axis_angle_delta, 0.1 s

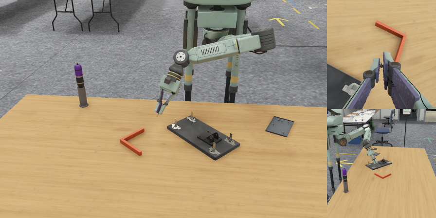R 688 -250 120, 52 -35 -78, -31 -93 22, 6. Base. Camera 1840 -105 788, -86 -10 -50, -10 99 -1

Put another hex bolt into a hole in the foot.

position: 0.1 2.6 0.1; rotation: -0.08 0.74 0.67 17.2; gripper: 0.0
